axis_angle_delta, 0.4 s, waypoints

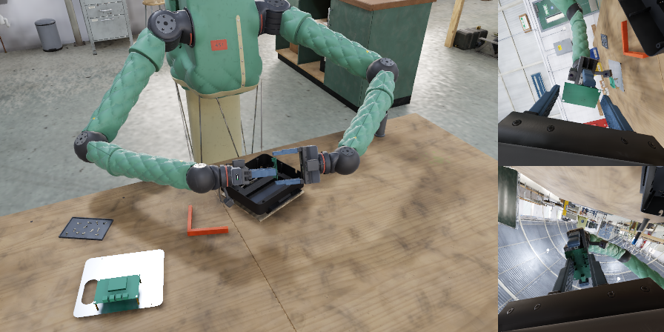R 819 -126 220, 25 97 -1, -84 21 -50, 27. L 825 -105 231, -25 -97 -1, 48 -12 -87, 77. Camera 1693 -548 913, -76 31 -57, 39 92 -2

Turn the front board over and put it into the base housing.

right position: 0.0 0.0 0.0; gripper: 1.7
left position: 0.0 0.0 0.0; rotation: 0.22 -0.97 0.00 0.4; gripper: 3.7
